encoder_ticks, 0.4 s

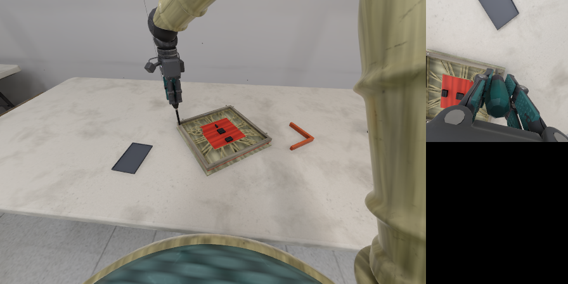R joints 144 -9 43 84 -17 -64 105, 688 227 946, -2 4 -100, 84 55 0, 27. Torso joints 407. Base. Head 6 44. Camera 131 9 1258, 71 8 -70, 11 -99 0
3688,1941,2534,3000,1854,1320,3241,27,407,0,0,2048,2119,2553

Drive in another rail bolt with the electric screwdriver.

3683,1941,2534,2999,1856,1317,3240,1,406,0,0,2048,2119,2554
